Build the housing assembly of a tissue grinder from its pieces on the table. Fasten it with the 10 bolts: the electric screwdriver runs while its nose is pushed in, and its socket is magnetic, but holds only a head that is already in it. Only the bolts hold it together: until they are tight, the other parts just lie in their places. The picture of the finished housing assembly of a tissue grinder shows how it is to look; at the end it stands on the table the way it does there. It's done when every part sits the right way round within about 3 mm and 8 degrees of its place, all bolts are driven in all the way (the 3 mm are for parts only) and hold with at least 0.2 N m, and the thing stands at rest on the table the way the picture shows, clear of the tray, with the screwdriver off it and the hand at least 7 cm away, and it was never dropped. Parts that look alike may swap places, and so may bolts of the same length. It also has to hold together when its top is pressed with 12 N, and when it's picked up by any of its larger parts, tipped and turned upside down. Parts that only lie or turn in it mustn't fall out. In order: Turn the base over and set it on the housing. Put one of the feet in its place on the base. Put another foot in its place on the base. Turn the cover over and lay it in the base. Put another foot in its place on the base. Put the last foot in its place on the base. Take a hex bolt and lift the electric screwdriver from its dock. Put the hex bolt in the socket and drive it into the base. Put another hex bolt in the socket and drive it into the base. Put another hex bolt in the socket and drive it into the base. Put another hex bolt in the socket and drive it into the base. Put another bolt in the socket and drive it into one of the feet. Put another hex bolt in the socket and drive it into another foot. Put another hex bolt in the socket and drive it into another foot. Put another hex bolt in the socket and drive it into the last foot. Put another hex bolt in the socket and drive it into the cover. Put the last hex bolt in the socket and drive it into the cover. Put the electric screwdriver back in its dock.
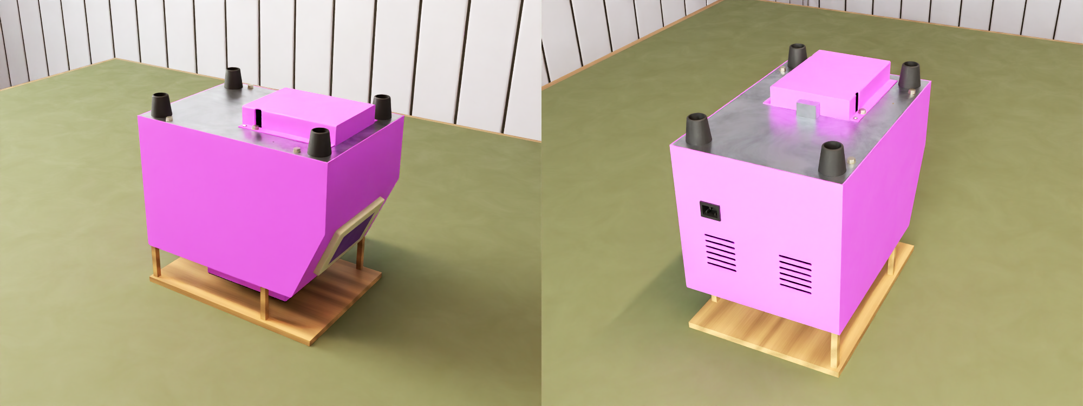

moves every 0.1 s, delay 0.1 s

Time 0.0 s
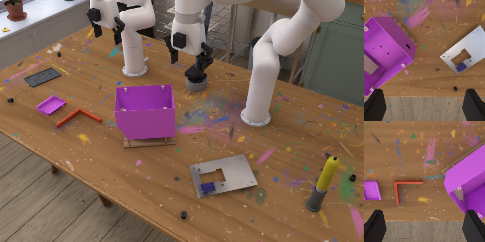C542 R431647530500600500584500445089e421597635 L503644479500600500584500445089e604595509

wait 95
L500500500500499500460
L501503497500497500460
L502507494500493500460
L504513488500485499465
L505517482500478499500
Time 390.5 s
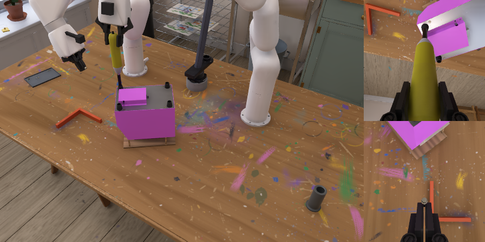C542 R402673525545584470445500417001e455592606 L441635504490596474595501468033e552595519

L500508500
hold
hold
L501508499
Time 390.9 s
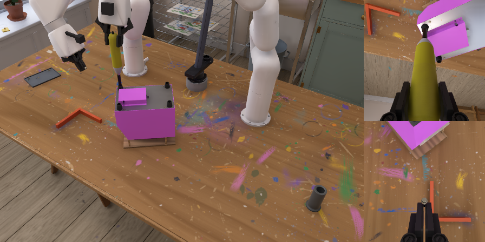C542 R402673525545584470445500417001e455592606 L441635504490596474595501468033e552595519

hold
hold
L500508500
hold
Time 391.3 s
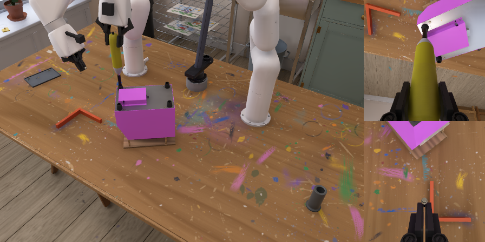C542 R402673525545584470445500417001e455592606 L441636504490596474595501468033e553595519

L500508500
hold
L500509499
L500509500
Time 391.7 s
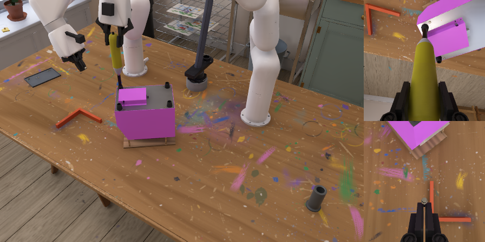C542 R402673525545584470445500417001e455592606 L441636504490596474595501468033e553595519

hold
hold
hold
hold
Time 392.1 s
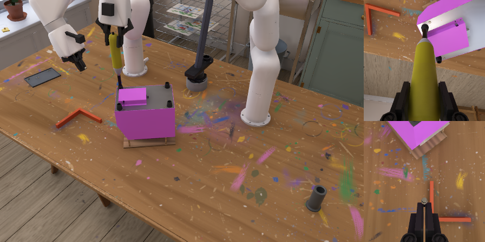C542 R402673525545584470445500417001e455592606 L441636504490596474595501468033e553595519

hold
L500509500
hold
L500509500
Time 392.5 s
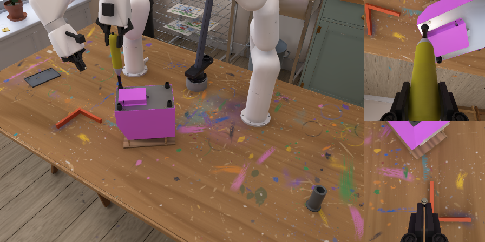C542 R402673525545584470445500417001e455592606 L441636504490596474595501468033e553595519

hold
L500509499
hold
hold
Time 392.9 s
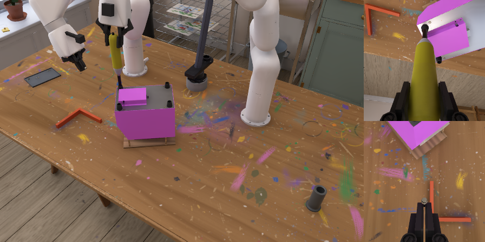C542 R402673525545584470445500417001e455592606 L441636504490596474595501468033e553595519

L501509500
hold
hold
hold
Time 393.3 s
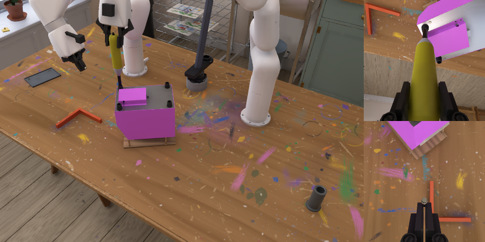C542 R402673525545584470445500417001e455592606 L441636504490596474595502469033e553594519

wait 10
L500507500
L500505500
L500500499
L500493499
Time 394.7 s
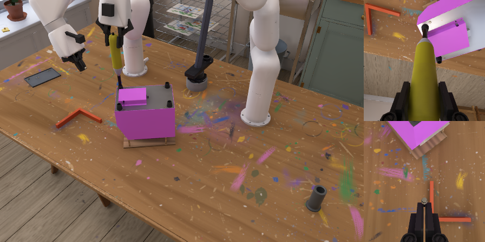C542 R402673525545584470445500417001e455592606 L441636504490596474595501468033e553594519

L500487500
L500479501
L498469501501501501500
L495470501502501503500
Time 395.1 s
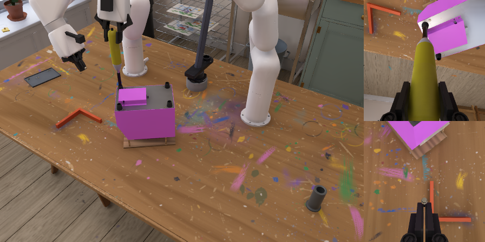C542 R402673525545584470445500417001e455592606 L441630504490596474595501468033e551595519

L493476499504502507500
L493480499506503512500
L494487497509505518500
L494497497511506522500
